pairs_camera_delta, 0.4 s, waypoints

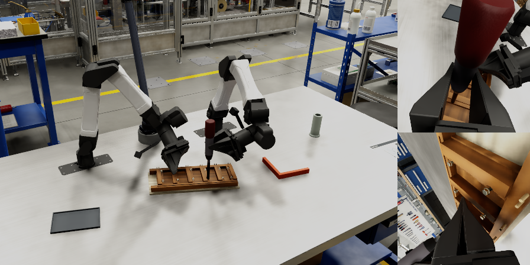R -92 141 1477, 46 83 -31, -22 45 87, 0. L 38 40 1406, -88 45 -12, -34 -45 83, 29. Camera 873, 2 -88 -48

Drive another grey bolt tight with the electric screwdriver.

R: position x=+0 y=+0 z=+0 rotation rx=+0.1 ry=+0.0 rz=+0.0 | L: position x=+0 y=-3 z=-1 rotation rx=-0.2 ry=-0.2 rz=+0.2 grip=-10
